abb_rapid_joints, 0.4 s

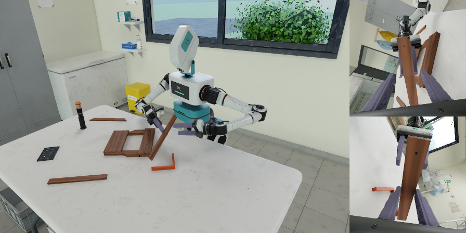R joints 57 12 -64 98 -108 33 -74, 454 231 145, 16 96 -21, 50 10 86, 35. L joints 114 110 -118 116 -22 53 -143, 398 300 170, 50 -85 -17, -51 -12 -85, 66. Torso joints 204. Base. Camera 1161 1328 875, -53 -73 -44, -80 60 -4
T_ROB_R: MoveAbsJ [56.8,11.6,-63.9,97.8,-107.9,32.8,-74.5], vmax, fine, tool0;
T_ROB_R: g_MoveTo 35.2;
T_ROB_L: MoveAbsJ [114.1,110.4,-117.6,115.8,-21.7,52.7,-143.3], vmax, fine, tool0;
T_ROB_L: g_MoveTo 66.4;
Set_torso [203.8];
Set_base [0.0,0.0,0.0];

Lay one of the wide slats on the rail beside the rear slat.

T_ROB_R: MoveAbsJ [56.8,11.6,-63.9,97.9,-107.9,32.8,-74.5], vmax, fine, tool0;
T_ROB_R: g_MoveTo 20.1;
T_ROB_L: MoveAbsJ [113.7,112.5,-115.5,113.8,-21.9,57.4,-142.9], vmax, fine, tool0;
